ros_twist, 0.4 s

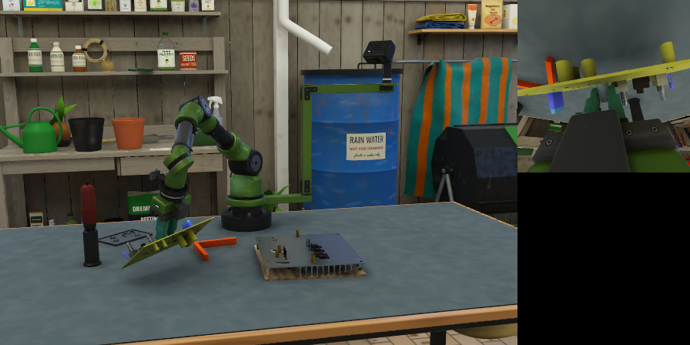R 393 -282 94, -34 -18 -92, 64 -76 -9, 18. Camera 1863 -316 510, -97 19 -17, 19 98 -1

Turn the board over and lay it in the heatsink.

twist: {linear: {x: 0.023, y: 0.030, z: 0.005}, angular: {x: 0.12, y: -0.24, z: -0.65}}
gripper: {position: 0.000}
